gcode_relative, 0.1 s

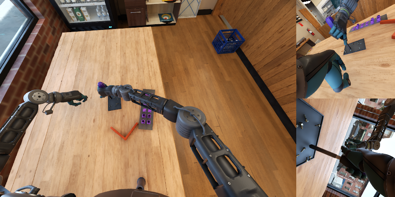R 541 353 129, 73 62 -29, -64 77 1, 0, tips 65 95 79, 21 29 72, 5 27 64, -12 30 64. L 421 479 72, 0 0 -100, -71 71 0, 3, tips 18 -34 107, 18 -60 108, 6 -43 74, -10 -40 66. Base. Head 7 66. Camera 219 7 707, 41 5 -91, 12 -99 0

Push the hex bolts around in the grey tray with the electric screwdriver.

T1 G91 G1 X4.1 Y4.0 Z-0.1
T2 G91 G1 X0.0 Y0.0 Z0.0 A0.0 B0.0 C0.0 S2.7
